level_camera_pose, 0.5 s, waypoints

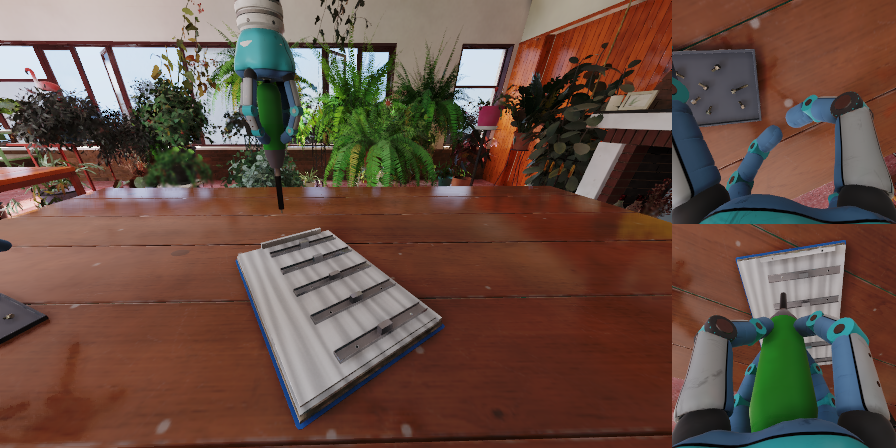R -99 23 381, 0 100 2, 93 1 -36, 27, tips 0 -21 122, 20 0 122, 0 20 122, -21 0 122. L -412 167 177, 24 97 9, 88 -25 41, 10, tips 0 12 111, 96 0 108, 0 -12 111, -94 0 111. Base. Head -24 25. Camera 259, 0 42 91, 100 0 0
R475506345500600502593501464027t500500500i500500500m500500500r500500500 L397542294524597509588475541010t500500500i500500500m500500500r500500500 B500500500 E500500

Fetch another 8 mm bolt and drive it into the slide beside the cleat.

R475505345500600502593501464013t500531479i461506469m502457460r537506472 L386553293500600500598500519010r497500497 E499500
